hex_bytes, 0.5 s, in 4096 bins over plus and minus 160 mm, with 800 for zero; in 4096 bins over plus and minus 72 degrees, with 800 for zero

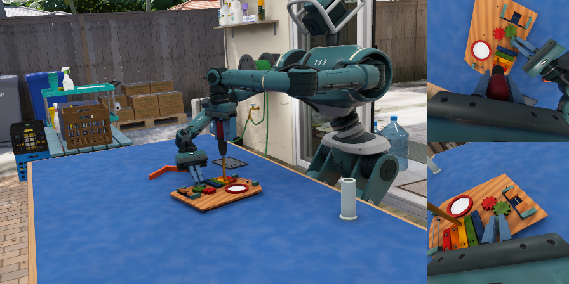R -86 478 1439, 25 56 -79, -95 0 -31, 8. L 7 330 1450, 0 100 1, -68 -1 73, 34. Base. Camera 520, -2 23 97, 100 7 0

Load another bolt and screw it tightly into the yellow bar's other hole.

800800800800800800EB77F180D71B800800800FF3800800800
